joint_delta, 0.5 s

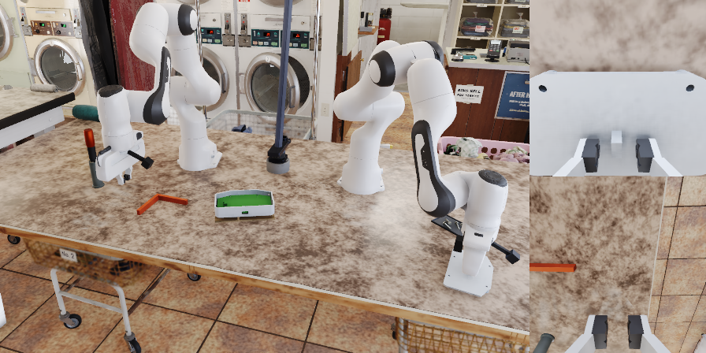R joints 1 12 3 124 -1 44 -84, 620 -321 202, 0 0 -100, 100 -2 0, 17. L joints -20 37 -16 117 21 29 27, 526 720 33, 0 0 -100, 98 -20 0, 30. Camera 1658 477 808, -85 -28 -44, -31 95 0

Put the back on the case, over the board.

L499505502498501497499470
